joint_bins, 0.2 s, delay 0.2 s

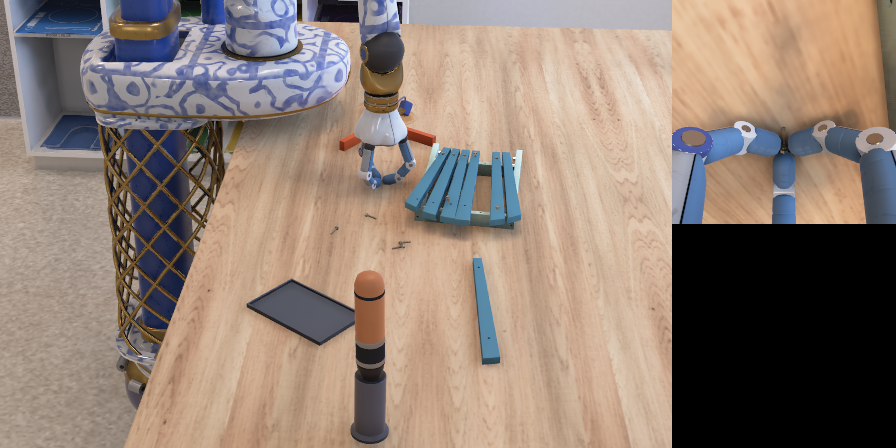R joints 43 41 -5 125 13 15 -2, 304 -269 -1, 0 0 -100, 54 -84 0, 8, tips 0 -12 132, 11 6 132, -10 6 132. Torso joints 522. Base. Camera 364 -2064 903, -7 87 -48, 100 8 0

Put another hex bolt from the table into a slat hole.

128 128 128 128 128 128 128 1 128 132 128 125 127 128 131 126 128 128 128 128 128
